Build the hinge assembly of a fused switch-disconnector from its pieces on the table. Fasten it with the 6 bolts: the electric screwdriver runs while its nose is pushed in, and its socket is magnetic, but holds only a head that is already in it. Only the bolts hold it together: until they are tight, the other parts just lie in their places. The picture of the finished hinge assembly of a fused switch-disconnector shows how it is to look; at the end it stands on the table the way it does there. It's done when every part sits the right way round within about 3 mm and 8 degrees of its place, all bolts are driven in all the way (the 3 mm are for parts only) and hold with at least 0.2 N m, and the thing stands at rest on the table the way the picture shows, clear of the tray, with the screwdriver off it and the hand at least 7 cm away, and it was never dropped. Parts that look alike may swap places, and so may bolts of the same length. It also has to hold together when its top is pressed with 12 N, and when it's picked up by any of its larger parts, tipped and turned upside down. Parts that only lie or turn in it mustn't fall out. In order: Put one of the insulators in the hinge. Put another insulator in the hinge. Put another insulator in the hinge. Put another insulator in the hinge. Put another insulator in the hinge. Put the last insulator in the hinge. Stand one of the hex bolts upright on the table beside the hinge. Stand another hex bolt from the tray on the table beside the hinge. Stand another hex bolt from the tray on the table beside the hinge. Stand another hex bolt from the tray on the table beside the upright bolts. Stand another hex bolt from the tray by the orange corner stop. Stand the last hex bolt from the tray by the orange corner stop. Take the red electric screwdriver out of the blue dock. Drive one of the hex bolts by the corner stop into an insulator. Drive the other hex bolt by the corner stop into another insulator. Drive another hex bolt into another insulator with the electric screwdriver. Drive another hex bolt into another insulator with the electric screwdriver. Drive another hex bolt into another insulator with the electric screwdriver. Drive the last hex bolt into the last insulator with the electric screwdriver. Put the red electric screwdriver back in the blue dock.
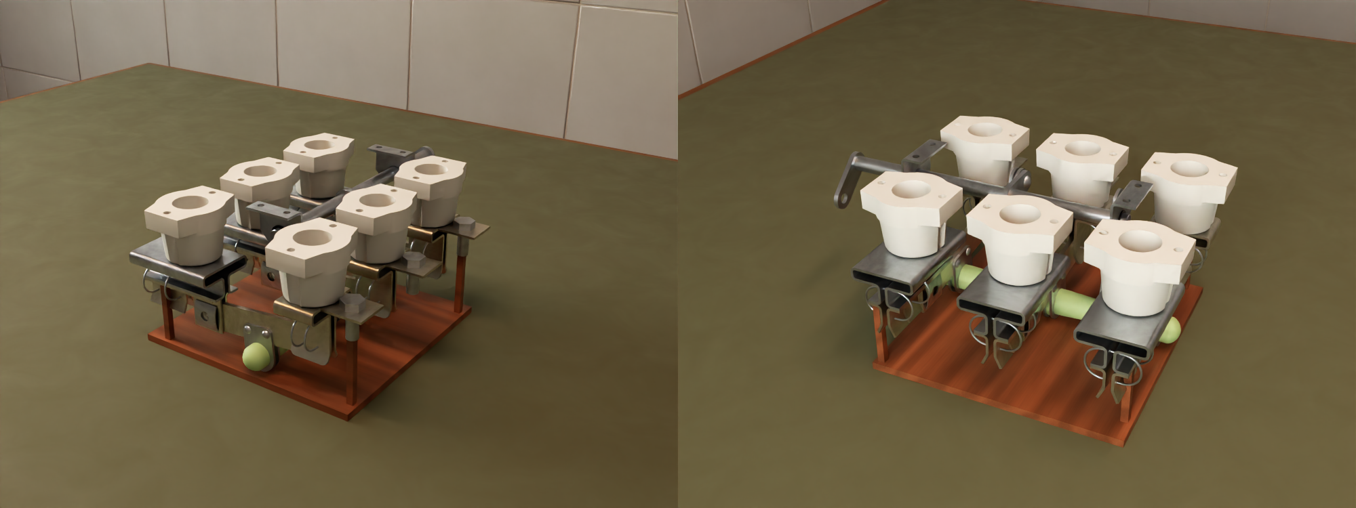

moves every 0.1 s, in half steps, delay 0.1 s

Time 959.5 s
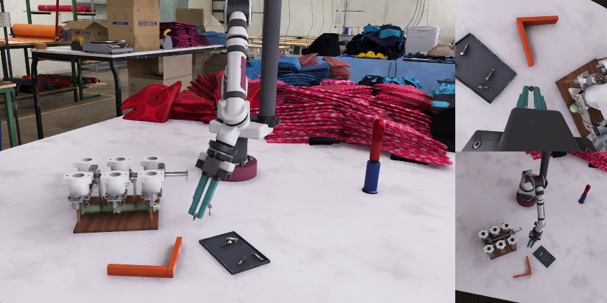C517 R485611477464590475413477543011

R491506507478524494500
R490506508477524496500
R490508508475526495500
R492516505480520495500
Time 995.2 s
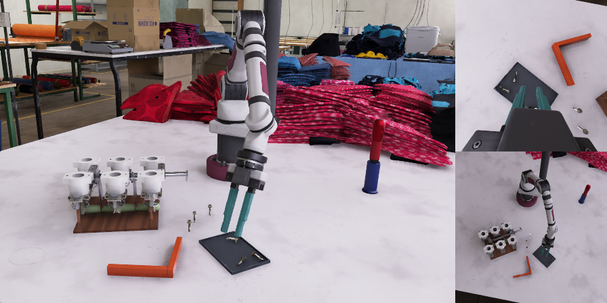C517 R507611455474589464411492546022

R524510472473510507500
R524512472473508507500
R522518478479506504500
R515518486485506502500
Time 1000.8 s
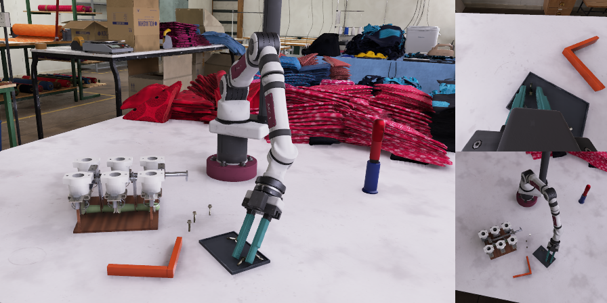C517 R513621444464576446417500556022

hold
hold
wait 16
R500492500
R502468501502498501500
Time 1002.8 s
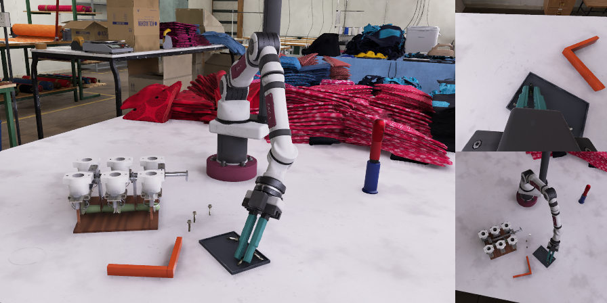C517 R513621444464576446417500556011

R499452506507496500500
R493454516517492499500
R487464522524490498500
R486476524527488497500
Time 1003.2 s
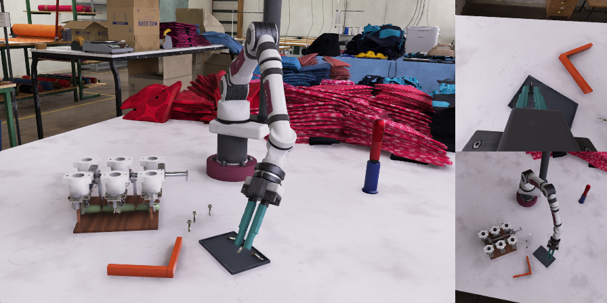C517 R512612446466579449415497553011

R486484524530486497500
R483490525530484497500
R482492526533484496500
R481492528534484497500
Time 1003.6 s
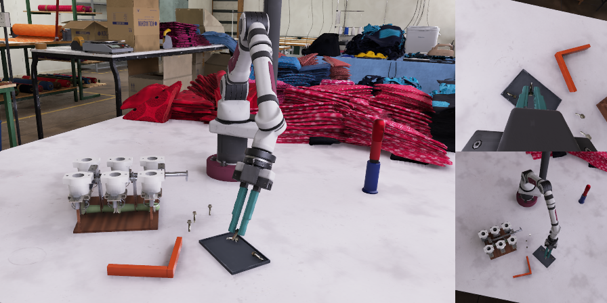C517 R509608452472589463410489542011

R480496534540480496500
R477500542547476495500
R477500547552474494500
R476502548554472495500
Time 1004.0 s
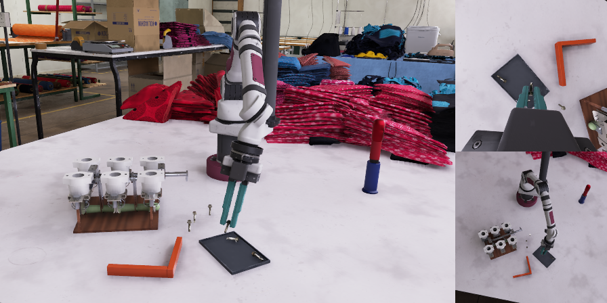C517 R504607459479597487404482524011

R475504550554472495500
R472506551554472495500
R472510551556472496500
R473514549555472498500
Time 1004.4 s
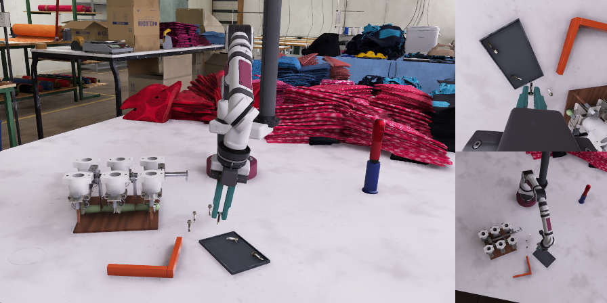C517 R499607470483596521402483496011

R474520547553474497500
R475528546551474496500
R478534538543478498500
R484536523525488501500
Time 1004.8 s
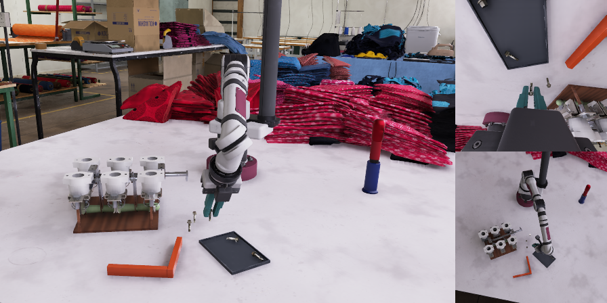C517 R493610480479582553404494471011

R492532509511494502500
R498522503
R500512500
R500506500
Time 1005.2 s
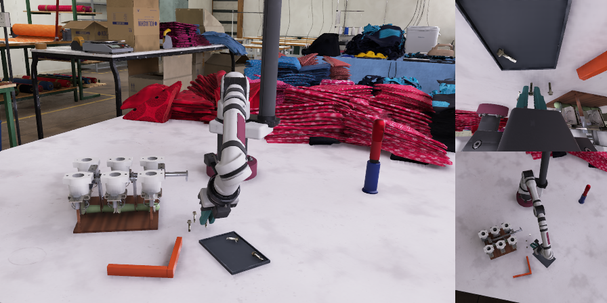C517 R491617483475575561406498465011

hold
hold
hold
hold
hold
R500502500
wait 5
R500502500500500500514
hold
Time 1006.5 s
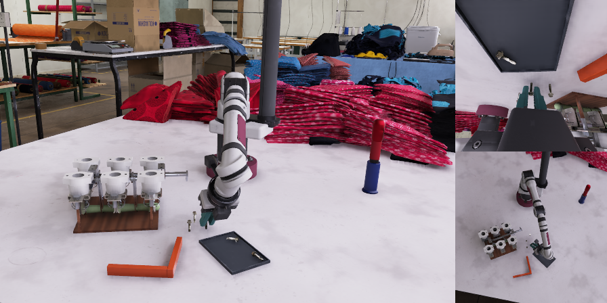C517 R491617483475575561406498465011

hold
hold
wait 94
R500498500
R504486493
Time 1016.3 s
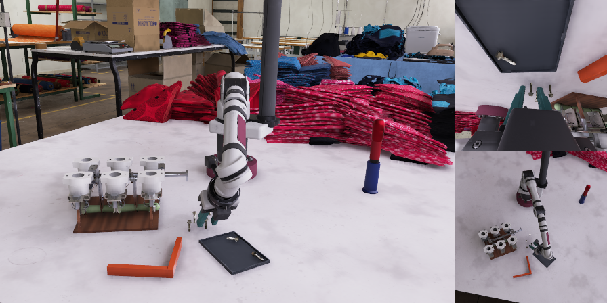C517 R491618483475575561406498465025

R508472486
R509460485498500499500
R507456484493498496503
R516470472482492487500
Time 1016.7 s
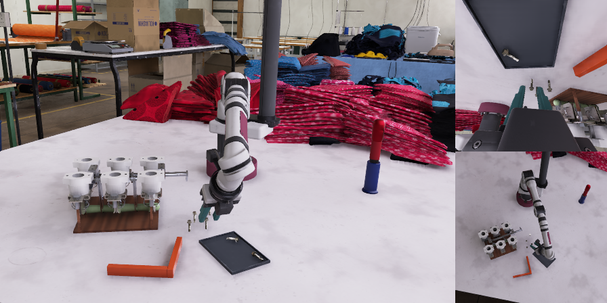C517 R493611480475576560407498465025

R530492462469488477500
R538508452462484470495
R542512448458484468494
R546512446457486467500
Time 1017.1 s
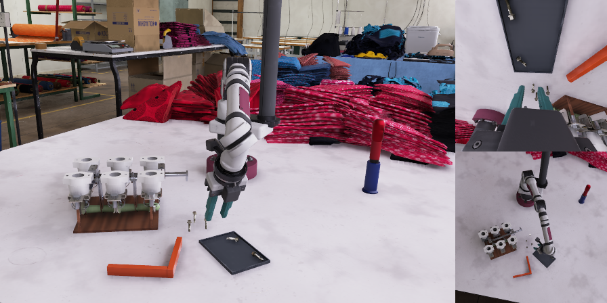C517 R498610473483589542410503457028

R548510447457484467504
R548508447457484467500
R551504446457484467500
R551504449457484467500
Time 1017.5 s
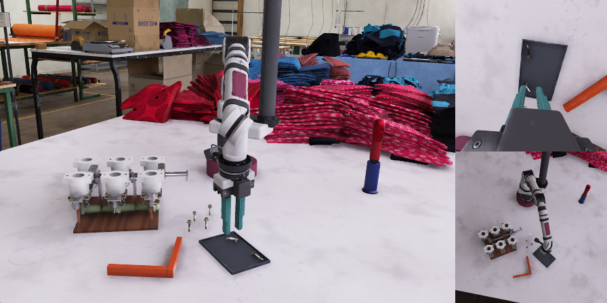C517 R508612462502599512417508444022

R547506451457484470500
R534512462467488478500
R520516477480494486500
R511512490491498492500
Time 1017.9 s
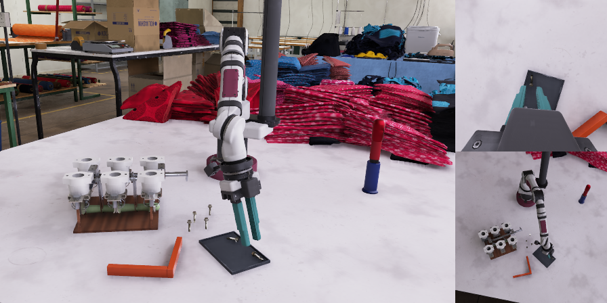C517 R518614452522597486426507433022

hold
hold
hold
hold
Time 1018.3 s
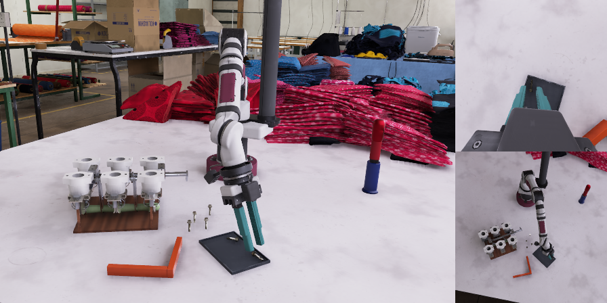C517 R519616450525595482427507432022

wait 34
R500506500
R503516499
R504518498
R501514498
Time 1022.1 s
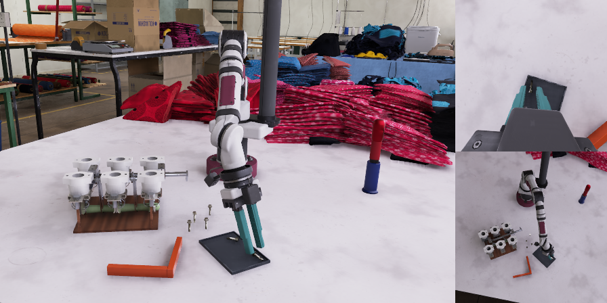C517 R520618450525595482427507432022

R501512498
R503512499
hold
R500502500
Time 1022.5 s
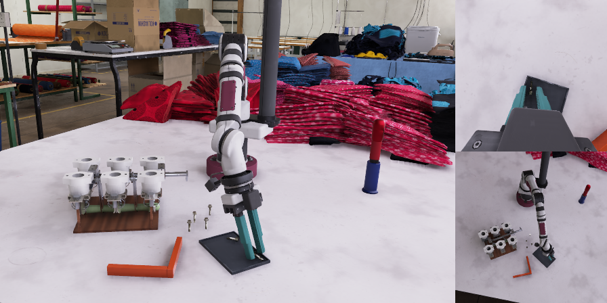C517 R520621450525595482427507432022

R500500500500500500478
hold
hold
hold
hold
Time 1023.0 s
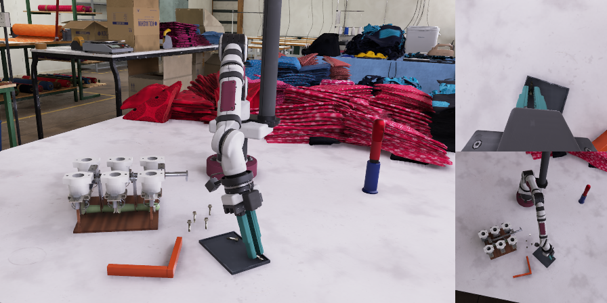C517 R520620450525595482427507432011

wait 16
R500484500
R500462500
R485448502504494509500
R460442504510488522500
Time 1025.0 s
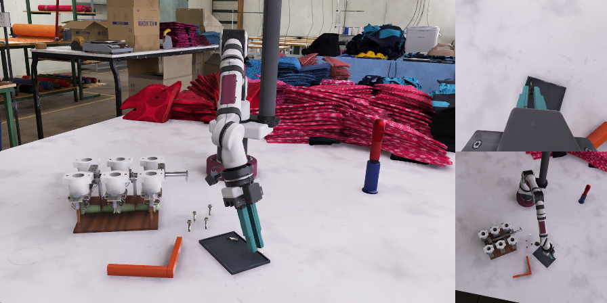C517 R520615450524595482427506432011

R437452509519484535500
R418470512522482546500
R408488513523480551500
R408496513525480552500
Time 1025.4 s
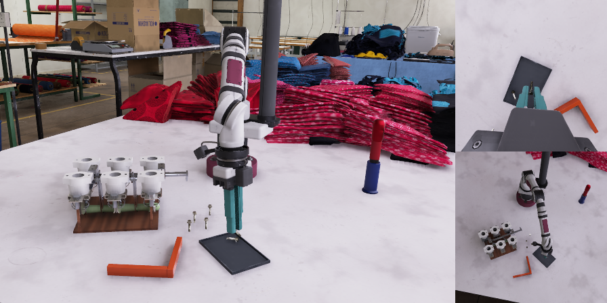C517 R505606452500600496436497423011

R411500517525480552500
R411502517522478553500
R410502519522478553500
R411504517525478552500
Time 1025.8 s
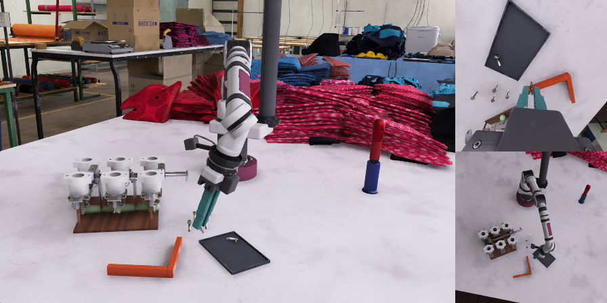C517 R486606456464593511451491413011

R411506517525478552500
R411508517523478551500
R415514517523478551500
R418522516523478551500
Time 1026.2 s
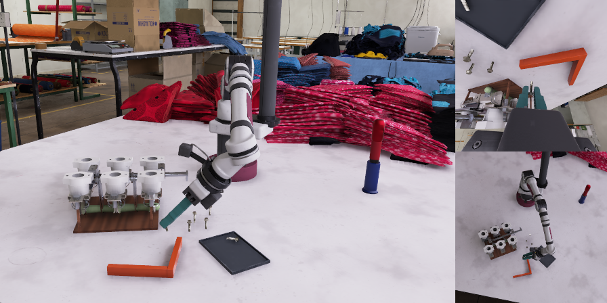C517 R467607459431571517469492405011

R428526515521480547500
R443528513517482538500
R464532509511488525500
R484534504
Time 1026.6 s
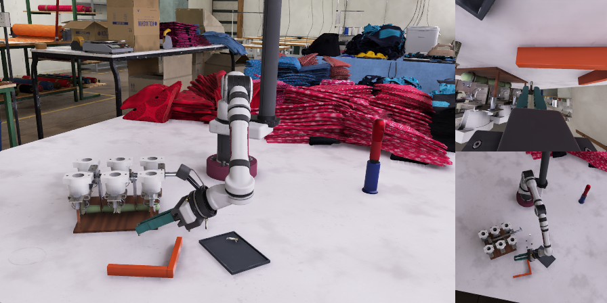C517 R453612462412545515483499401011

R495526501
R497516501
R498508499
R500504500
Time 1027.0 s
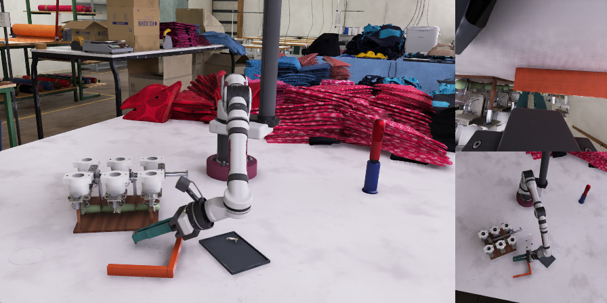C517 R452617463410542514484499401011

hold
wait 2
R500502500500500500514
hold
hold
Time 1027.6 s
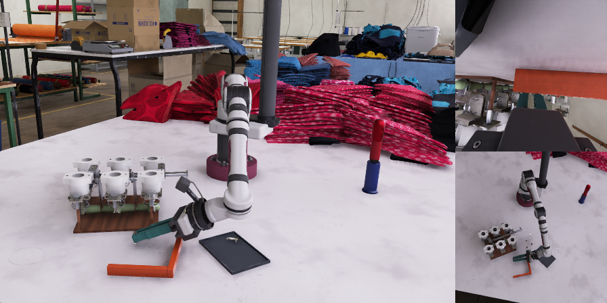C517 R452617463410541514484499401011

hold
hold
hold
hold
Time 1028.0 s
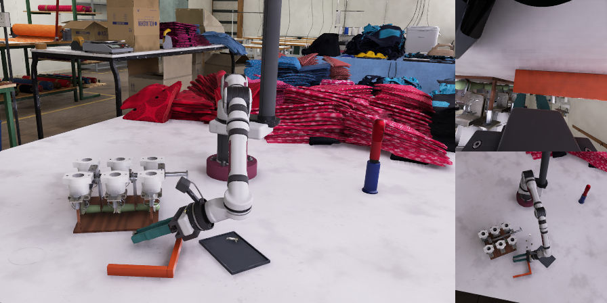C517 R452617463410542514484499401025

hold
hold
hold
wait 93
R508492498
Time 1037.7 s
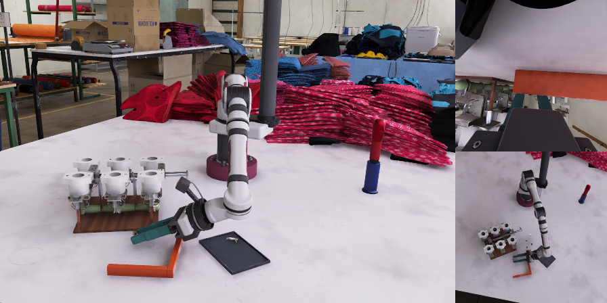C517 R452617463410542514484499401025

R521480496500500500503
R533464496500502496503
R544452496500504493497
R564458498498508485500
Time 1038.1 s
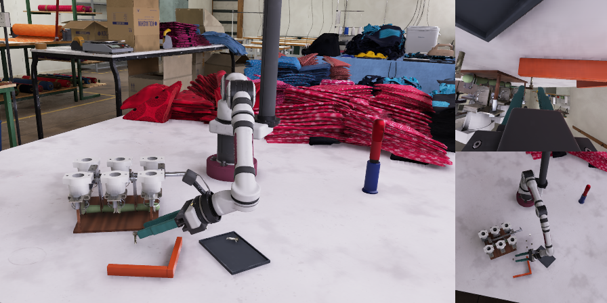C517 R457611462411544515483499401028

R590474502495512476494
R605488504497516470500
R610498507496516467500
R612506508494518466500
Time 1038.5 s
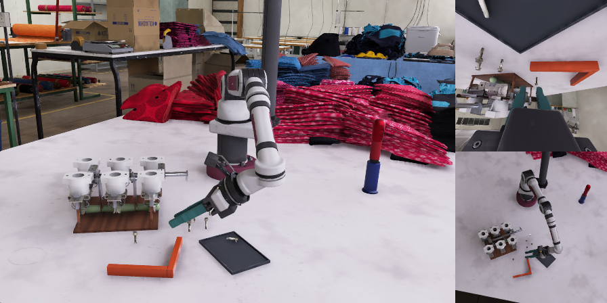C517 R477606462422559520475500403022

R612512508494518466500
R609518509496516467500
R602526512496516467500
R579532512496514475500
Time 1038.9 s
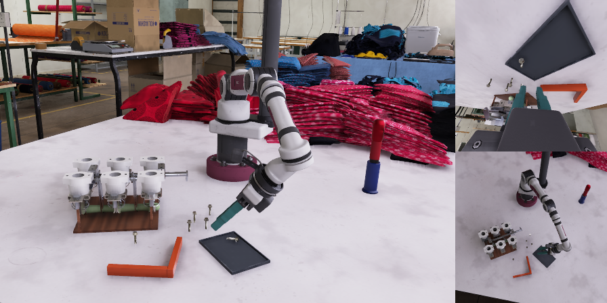C517 R500609464440576526464503407022

R549532508499508483500
R523524504499504490500
R508510502
hold
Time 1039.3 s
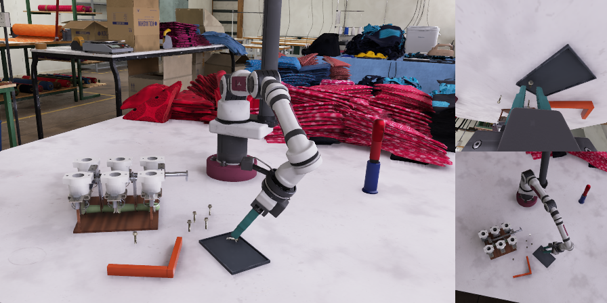C517 R509615466450582528460506409022

R500500500
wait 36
R499502502
R495510504
R492516505500502500500
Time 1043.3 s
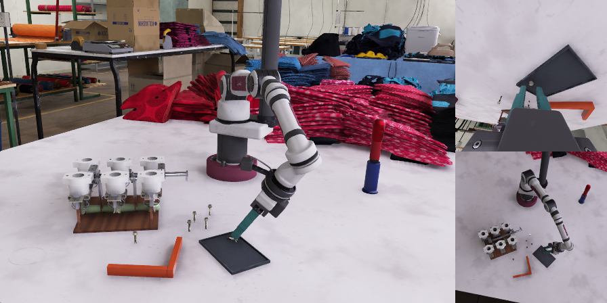C517 R509615466451582528459506409022

R492514505
R495512504
R497510501
R497510501
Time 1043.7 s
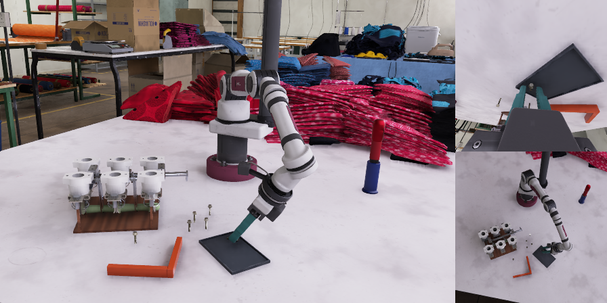C517 R508618467451582528459506409022

hold
hold
R502500501500500500478
hold
hold
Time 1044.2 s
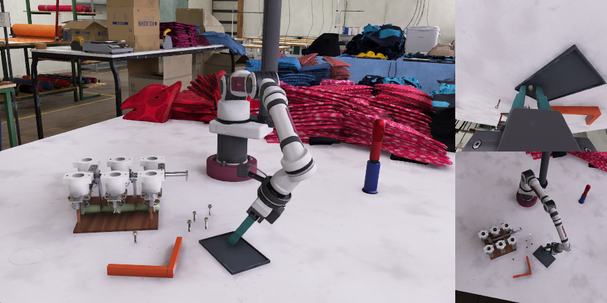C517 R508619467451582528459506409022

hold
hold
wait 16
R498490499
R497468498
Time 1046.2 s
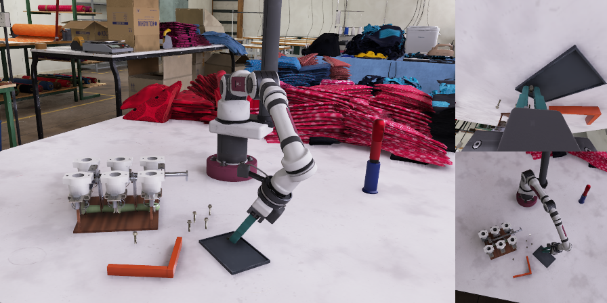C517 R508619467451582528459506409011

R492454498493508500500
R483452497478522501500
R477460496469534500500
R475472492465540500500
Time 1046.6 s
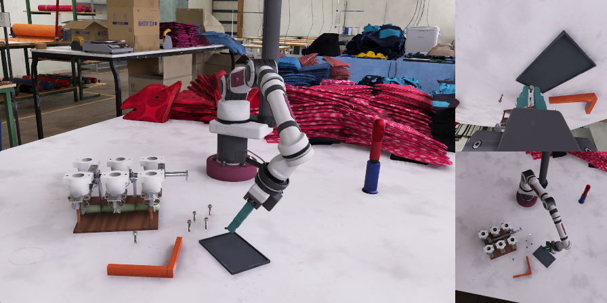C517 R506611467453584525452499412011

R471482490462542501500
R469486489461542503500
R468490491461542503500
R468492491461542503500
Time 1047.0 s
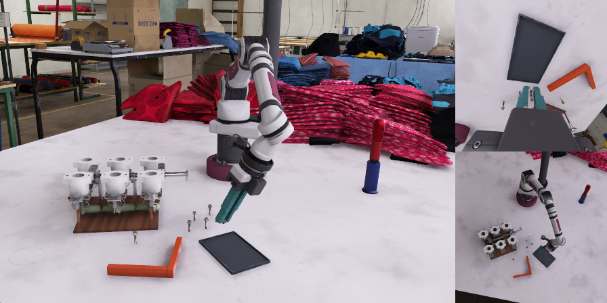C517 R500607465458590514428477435011

R468494491460542502500
R469496489460542502500
R468498491460542502500
R468500491461542503500
